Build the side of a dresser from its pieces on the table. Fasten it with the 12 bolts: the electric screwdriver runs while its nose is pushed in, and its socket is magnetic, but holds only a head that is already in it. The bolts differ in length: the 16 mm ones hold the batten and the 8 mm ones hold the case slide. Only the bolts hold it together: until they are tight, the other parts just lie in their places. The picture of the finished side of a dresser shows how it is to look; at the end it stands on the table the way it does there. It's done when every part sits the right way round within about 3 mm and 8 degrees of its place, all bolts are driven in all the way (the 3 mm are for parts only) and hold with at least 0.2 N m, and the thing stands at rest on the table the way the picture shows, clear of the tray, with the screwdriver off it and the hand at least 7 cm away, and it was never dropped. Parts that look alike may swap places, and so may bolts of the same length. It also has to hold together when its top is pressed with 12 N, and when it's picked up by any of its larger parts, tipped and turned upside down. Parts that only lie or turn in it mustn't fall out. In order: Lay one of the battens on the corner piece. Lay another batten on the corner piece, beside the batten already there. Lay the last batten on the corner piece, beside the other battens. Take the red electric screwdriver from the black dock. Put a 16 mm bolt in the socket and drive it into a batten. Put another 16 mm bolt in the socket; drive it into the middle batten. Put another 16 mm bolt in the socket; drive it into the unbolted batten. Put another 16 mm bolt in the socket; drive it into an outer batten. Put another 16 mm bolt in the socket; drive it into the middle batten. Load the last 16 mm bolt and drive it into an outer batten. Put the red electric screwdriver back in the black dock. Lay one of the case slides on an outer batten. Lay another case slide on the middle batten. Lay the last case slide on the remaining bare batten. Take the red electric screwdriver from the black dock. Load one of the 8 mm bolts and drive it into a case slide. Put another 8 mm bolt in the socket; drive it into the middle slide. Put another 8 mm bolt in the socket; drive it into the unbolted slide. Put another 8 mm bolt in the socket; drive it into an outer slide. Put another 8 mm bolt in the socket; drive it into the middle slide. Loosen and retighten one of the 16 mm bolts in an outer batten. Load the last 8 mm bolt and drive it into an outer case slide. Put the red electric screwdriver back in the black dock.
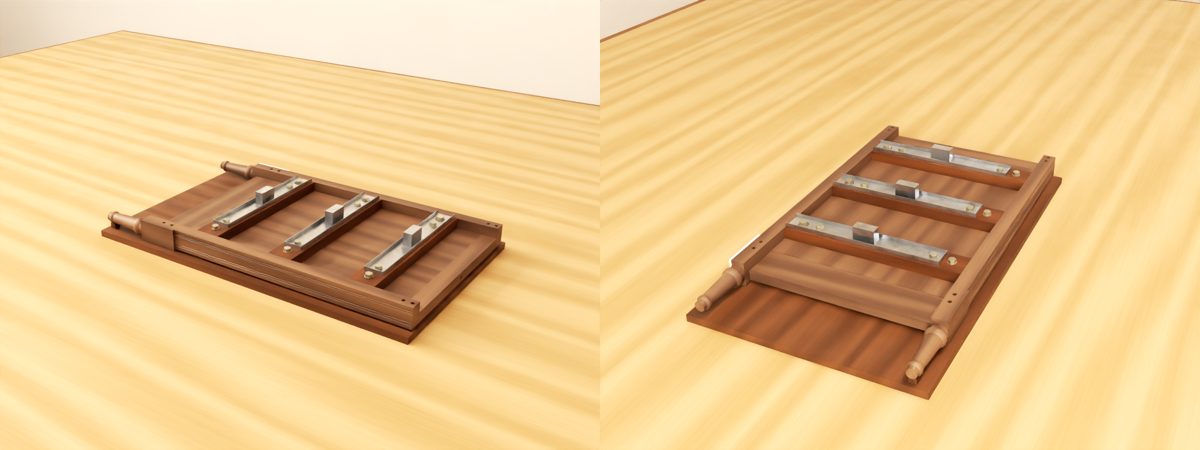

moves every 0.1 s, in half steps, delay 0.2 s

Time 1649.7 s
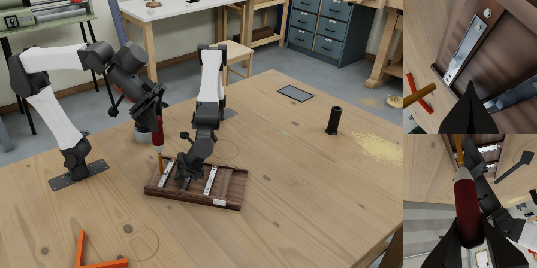C535 R465636453569570484522501598035 L472689457447581473582557509000

hold
hold
hold
hold
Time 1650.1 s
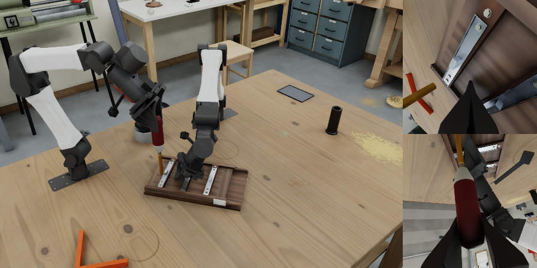C535 R465636453569570484522501598035 L472689457447581473582557509000

hold
hold
hold
hold
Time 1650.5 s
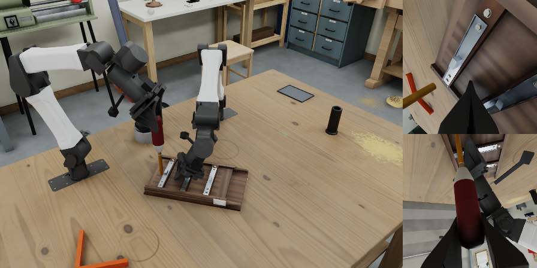C535 R465636453569570484522501598035 L472689457447581473582557509000

hold
hold
hold
hold
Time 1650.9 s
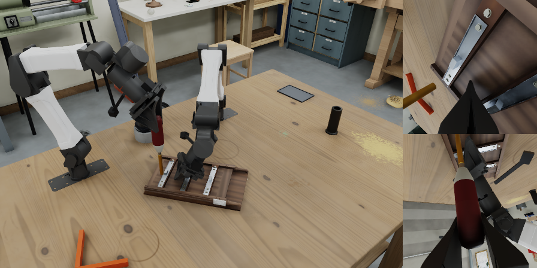C535 R465636453569570484522501598035 L472689457447581473582557509000

hold
hold
hold
hold
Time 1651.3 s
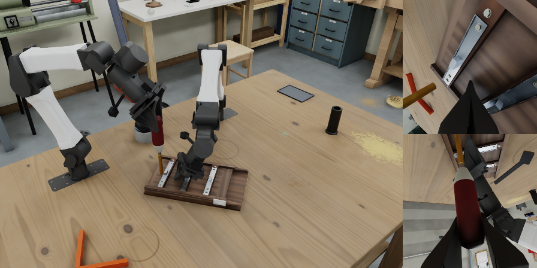C535 R465636453569570484522501598035 L472689457447581473582557509000

hold
hold
hold
hold
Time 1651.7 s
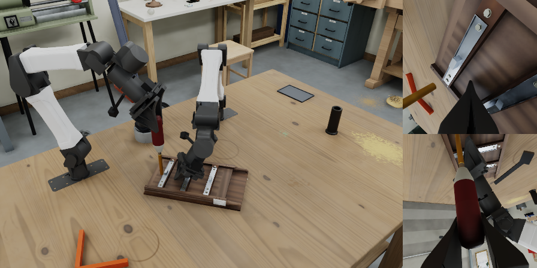C535 R465636453569570484522501598035 L472689457447581473582557509000

hold
hold
hold
hold
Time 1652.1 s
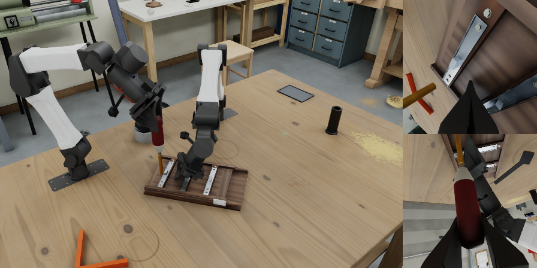C535 R465636453569570484522501598035 L472689457447581473582557509000

hold
hold
hold
hold
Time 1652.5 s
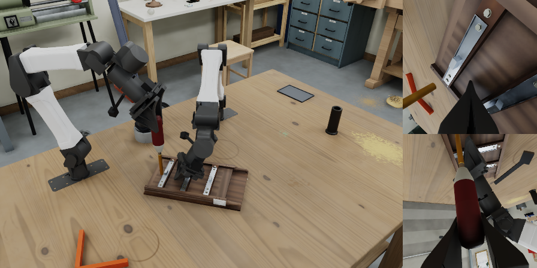C535 R465636453569570484522501598035 L472689457447581473582557509000

hold
hold
hold
hold
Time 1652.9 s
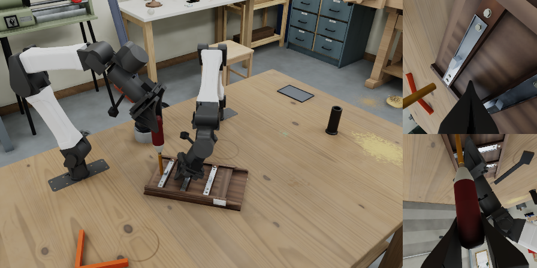C535 R465636453569570484522501598035 L472689457447581473582557509000

hold
hold
hold
hold
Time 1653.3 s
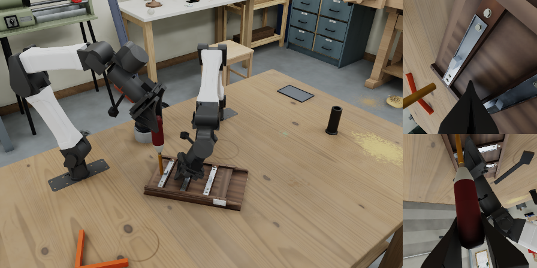C535 R465636453569570484522501598035 L472689457447581473582557509000

hold
hold
hold
hold
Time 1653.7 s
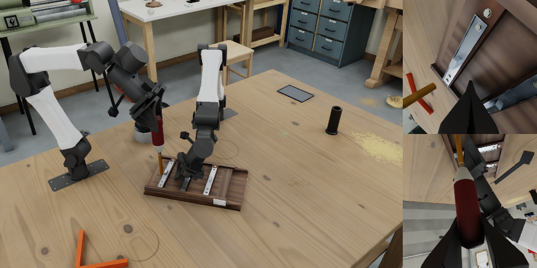C535 R465636453569570484522501598035 L472689457447581473582557509000

hold
R513484496 L507510501
R506468491 L507506501
R500452486 L507500501
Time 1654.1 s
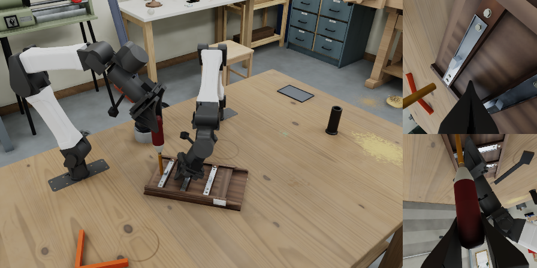C535 R465636453569570484522501598035 L472689457447581473582557509000

R490442479 L504486501499500496500
R487446476 L507472504494504492500
R493462482 L516464515487508482500
L529464531481514471500
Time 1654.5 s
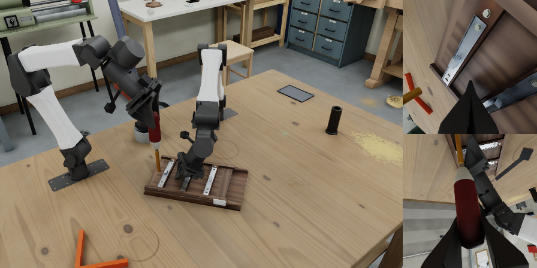C535 R463631451569570484522501597035 L473689457448581474583556509000

L546472550475520457500
L563482561472526445500
L573486568472526442500
L573488565477524447500
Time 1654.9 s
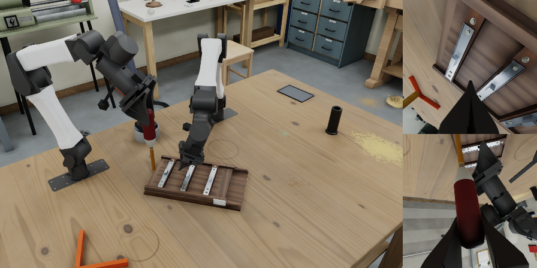C535 R460628449569571483523501597035 L477682462460586468591541497000

L557492550482518458500
L537496531490512470500
L519498515
hold
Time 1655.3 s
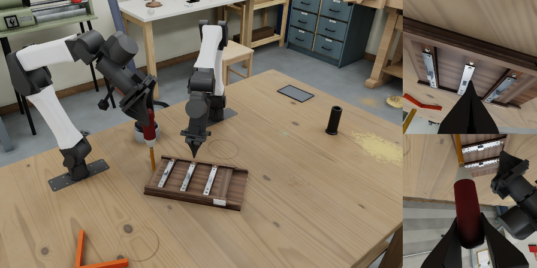C535 R460628449569571483523501597035 L490680474485590458597506478000

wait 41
R511484497497498492500
hold
hold
hold
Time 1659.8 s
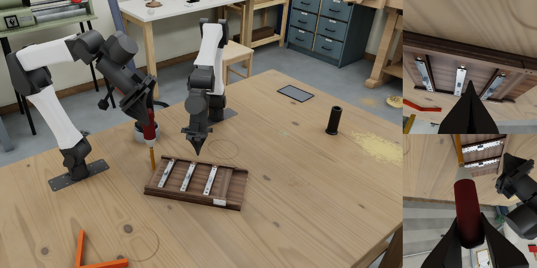C535 R460628449569571484522501597035 L492679476489590457597500476000

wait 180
R516488498497496492500 L500498500499502501500
R518488504496490493500 L497490500493504507500
R526490514494480492500 L496482499486506514511
R536492529494464492500 L496470496476508522500
R546494547493446490500 L496454496466512529515
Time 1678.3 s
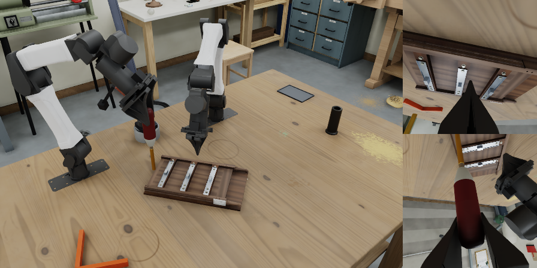C535 R460628450569571485520501598035 L491679476487589456597501474000

R555496564493432487500 L494432503454518536500
R559496574493424482500 L493416510444522538511
R559494577494422477500 L495412517441526532500
R556490577495424476500 L496412524440528525513
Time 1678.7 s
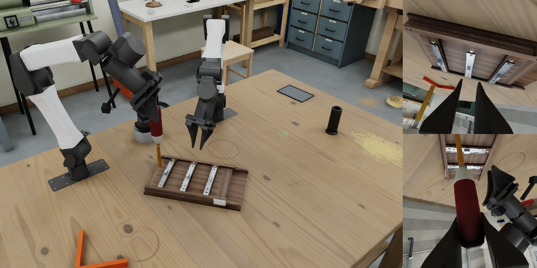C535 R465630458570571505489504599035 L491670476468574440593512466024

R551488574497430475500 L498414537435532518500
R546486567497440475500 L496418544434532511510
R536488552500456477500 L488436541439530502500
R526490534500470480500 L479456530452524498500
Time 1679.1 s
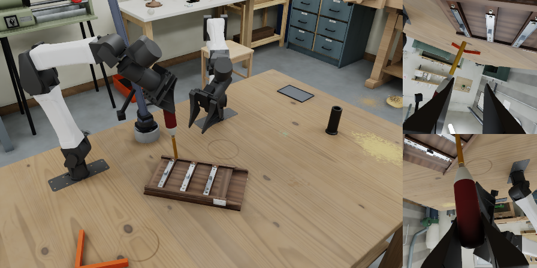C535 R473632473565567537445508583035 L490654480445538426583510445048

R519488518 L473476513469516498500
L473486499482508499500
L477494492490504499500
L484498490
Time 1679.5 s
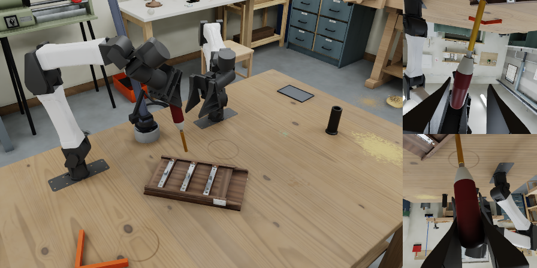C535 R477632480560563549429513569035 L487644485433514427573490432058

L490500493
hold
hold
hold
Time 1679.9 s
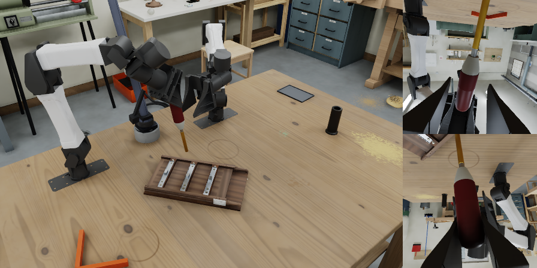C535 R477632480560563549429513569035 L483644484432511428571487431058

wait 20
L497500494
L493500487501500501497
L486498478500500500507
L476498471500500500505
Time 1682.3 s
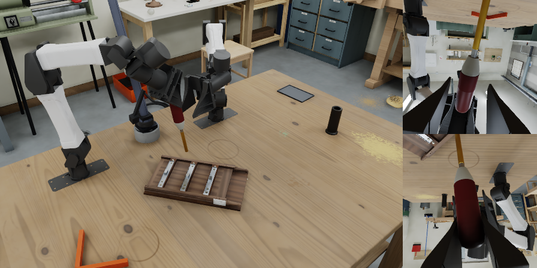C535 R477632480560563549429513569035 L483644483432511428571487431058

L468498467
L470500468
L476500476
L484498485
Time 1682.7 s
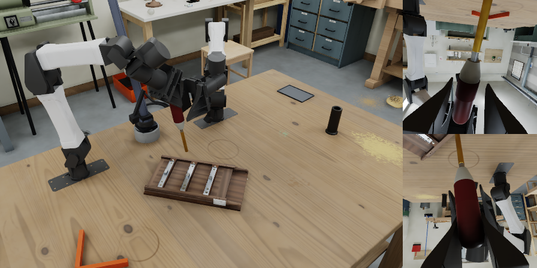C535 R477632480560563549429513569035 L478644478431512428571487430052

hold
hold
hold
L499500499500500500460
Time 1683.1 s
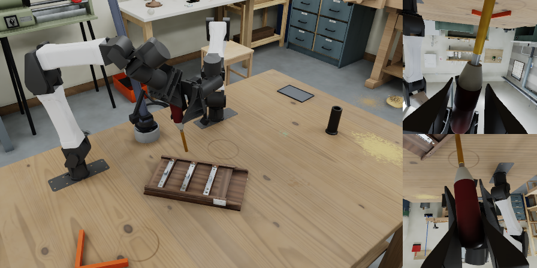C535 R477632480560563549429513569035 L476644476431512428571487430052

L500500497500500500460
L501498499499498501460
L501498499499498501490
R513486504 L501498499499498501490
L500496497499500499490
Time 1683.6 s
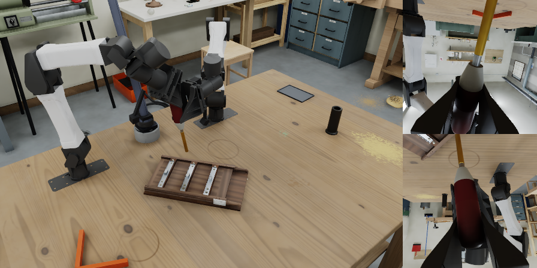C535 R477632480560563549429513569035 L475644476431512429570487430035

hold
hold
L501498499499498501500
hold
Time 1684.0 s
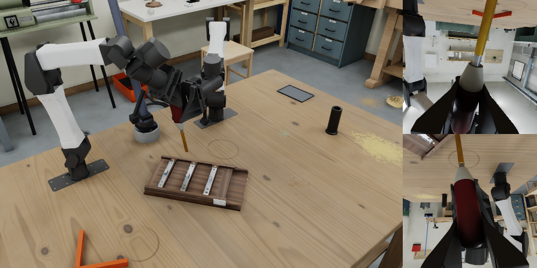C535 R477632480560563549429513569035 L475644476431512429570487430035

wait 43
R513486504
R513488504500496492500 L501494499
R511492503501498493500 L501492499497498500500
R508494500500498494515 L500490497496500501500
R506498497500498497510 L500488497
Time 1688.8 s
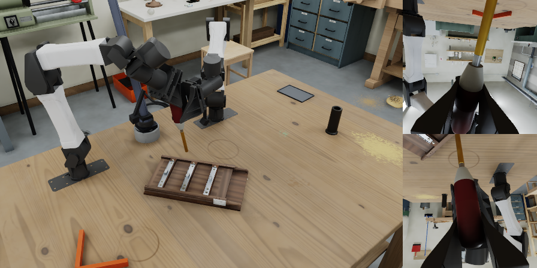C535 R477632480560563549429513569035 L475644476431512428570487430035

R501502496500500500508 L499482496492500500500
R489508489500500503500 L500476494489500500500
R477510478500500503500 L498472493487500502500
R466510464 L498468493486500503500
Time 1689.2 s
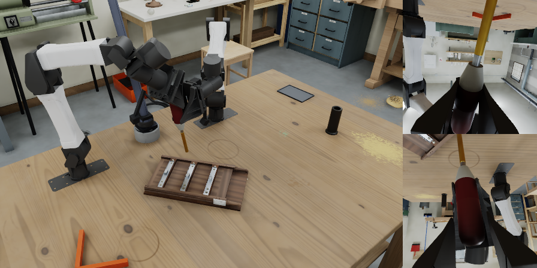C535 R477633479560563549429513569056 L475645476432513428571488430035

R457508453500502500500 L501464490483500503500
R454512444501508504500 L514460486482496502500
R457518436503516508500 L531458480483490500500
R462528424503530517500 L556454474484480502500
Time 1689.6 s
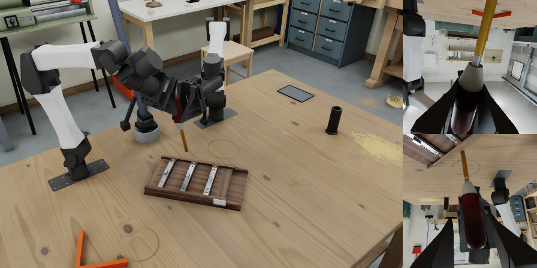C535 R470635471559564548430513570056 L475644476432511428571488431035

R469536411505544524500 L582452470484470502500
R470542404505554530500 L603454469486464500500
R469548403505560532500 L616458473487460499500
R462552404506564534500 L623456480489460500500
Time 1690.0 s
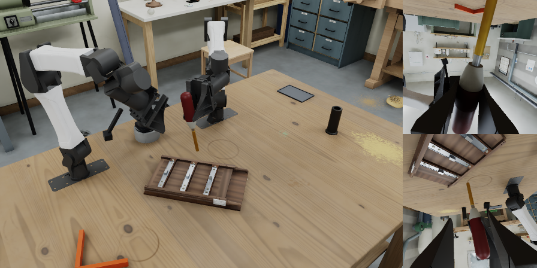C535 R463640456561570536446504584056 L488641472443510418581487443035

R453554405506568534500 L623454488487460502500
R445556405508572532500 L624452498486458500500
R441554406508574532500 L622454507486458497500
R435552412508574532500 L616454512487460496500
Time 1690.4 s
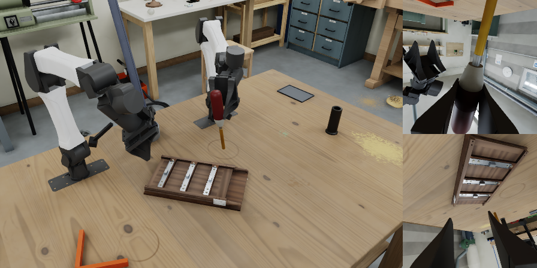C535 R456649437556582513487493599056 L511637469467509406594488467035

R429548420506572531500 L611454515487462496500
R421548426506574528500 L611454521487462496500
R414548431505574527500 L614452527489460495500
R417544439505568524500 L612450534489460495500
